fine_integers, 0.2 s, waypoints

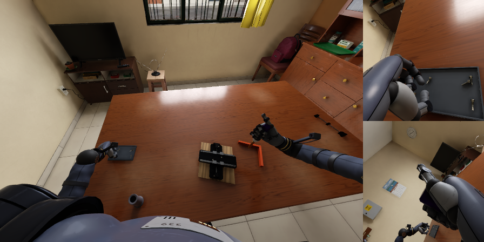R 468 -249 268, -41 87 26, 91 40 9, 0, tips 64 97 78, 21 33 75, 5 30 67, -11 28 61, -27 35 69. L 373 440 33, 12 -15 -98, -78 -62 1, 3, tips 18 -34 107, 18 -60 108, 6 -43 74, -10 -40 66, -21 -40 59. Base. Head 9 50. Camera 126 12 693, 63 10 -77, 16 -99 0
46803,-24921,26813,-6839,-11973,-10379,0,6432,9737,7764,2106,3267,7550,523,2954,6704,-1099,2783,6142,-2718,3542,6897,37262,43951,3303,27418,-13182,2616,279,1777,-3398,10665,1807,-6029,10763,585,-4324,7419,-1032,-4009,6584,-2101,-3952,5902,0,0,0,1629,8733

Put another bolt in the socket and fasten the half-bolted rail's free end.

46805,-24902,26866,-6856,-12012,-10369,0,6441,9544,7938,2125,3281,6966,525,3190,6084,-1173,3002,5691,-2726,3608,6564,38146,45219,3001,28916,-10267,2683,242,1778,-3428,10576,1792,-6005,10748,570,-4341,7448,-1036,-3998,6585,-2075,-3957,5907,-3,5,2,1612,8733
